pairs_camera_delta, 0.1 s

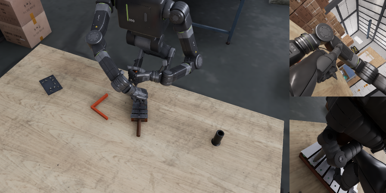R -25 30 1310, -1 64 77, 98 -16 15, 0, tips 18 40 105, 20 51 108, 7 44 64, -10 42 57, -22 41 52. L -93 -161 1242, -78 -54 32, 61 -53 59, 0, tips 65 -95 79, 22 -36 69, 5 -32 65, -11 -31 64, -30 -50 75. Base. Camera 1083, 1 -64 -77

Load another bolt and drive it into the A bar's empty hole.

R: thumb thumb_x=+0 thumb_y=+2 thumb_z=-1 index index_x=+0 index_y=-3 index_z=-2 middle middle_x=+0 middle_y=+0 middle_z=+0 ring ring_x=+0 ring_y=+0 ring_z=+0 little little_x=+1 little_y=-1 little_z=+1 | L: position x=-1 y=-1 z=+1 rotation rx=-0.2 ry=+0.1 rz=-0.1 thumb thumb_x=-2 thumb_y=-1 thumb_z=+0 index index_x=+0 index_y=-1 index_z=-2 middle middle_x=+0 middle_y=-3 middle_z=-3 ring ring_x=+0 ring_y=-2 ring_z=-3 little little_x=+0 little_y=+0 little_z=+0 | base forward=+0 left=+0 turn_left=+0.0
